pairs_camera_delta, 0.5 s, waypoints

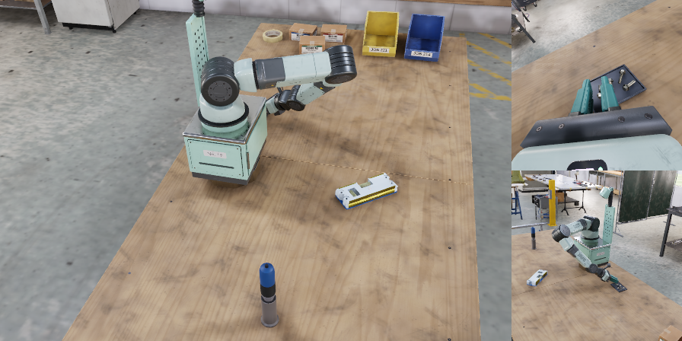R 14 -256 2061, -64 4 77, 65 -52 56, 19. Camera 1183, -5 -76 -65

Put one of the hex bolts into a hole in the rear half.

position x=+2 y=+19 z=+19 rotation rx=+0.0 ry=+1.0 rz=+0.9
